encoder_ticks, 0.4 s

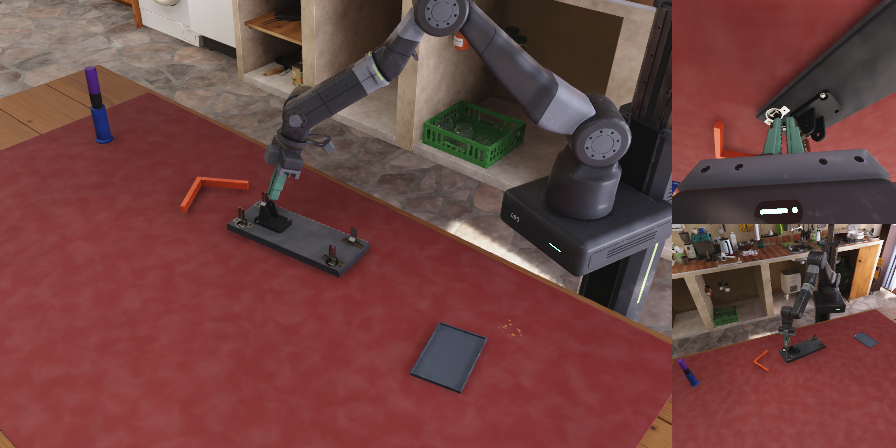R joints 31 59 64 10 38 -25, 625 -390 64, 33 -8 -94, 23 97 0, 6. Torso joints 438. Base. Camera 1177 884 971, -40 -71 -59, -87 49 0
2403,2719,2777,2162,2482,1762,6,438,0,0,2048

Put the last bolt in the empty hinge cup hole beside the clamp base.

2403,2724,2773,2163,2483,1761,0,438,0,0,2048
